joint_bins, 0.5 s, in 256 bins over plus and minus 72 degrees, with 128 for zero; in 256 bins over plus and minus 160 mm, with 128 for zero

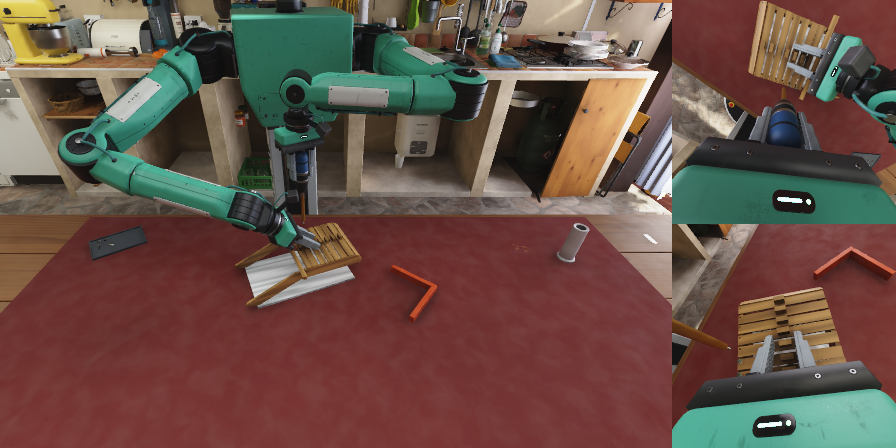R joints 62 44 -92 107 -79 38 -54, 471 -37 99, -11 74 -67, 99 15 0, 30. L joints 86 13 -88 118 -93 93 122, 394 -44 263, 0 -1 -100, 29 -96 1, 36. Torso joints 684. Base. Camera 1194 -165 700, -77 21 -60, 25 97 1

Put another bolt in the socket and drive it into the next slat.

128 128 128 128 128 128 128 69 128 129 128 128 127 128 128 0 128 128 128 128
